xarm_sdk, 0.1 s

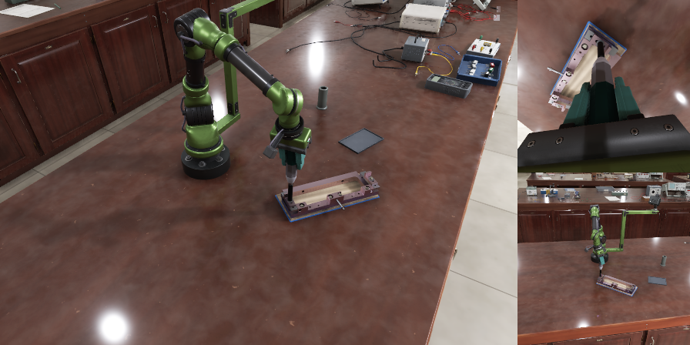R 364 -49 949, -4 26 -97, -99 -12 1, 34. Camera 727 -774 1572, -42 65 -63, 85 53 -2
arm.set_servo_cartesian([363.7, -48.6, 949.1, 179.7, 15.2, -83.1])
arm.set_gripper_position(305)

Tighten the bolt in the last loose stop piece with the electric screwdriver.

arm.set_servo_cartesian([363.3, -49.4, 944.6, 179.9, 15.1, -83.0])
arm.set_gripper_position(4)
